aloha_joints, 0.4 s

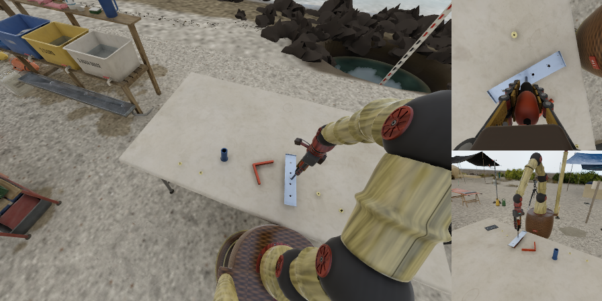R joints 14 5 32 110 1 35 104, 466 -104 173, -2 2 -100, -87 49 2, 31. Torso joints 224. Base. Camera 44 201 942, 52 8 -85, 16 -99 0
[0.243, 0.087, 0.553, 1.912, 0.019, 0.607, 1.823, 0.23, 0.224, 0.000, 0.000, 0.000]

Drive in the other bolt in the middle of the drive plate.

[0.242, 0.088, 0.554, 1.911, 0.014, 0.603, 1.828, 0.12, 0.224, 0.000, 0.000, 0.000]
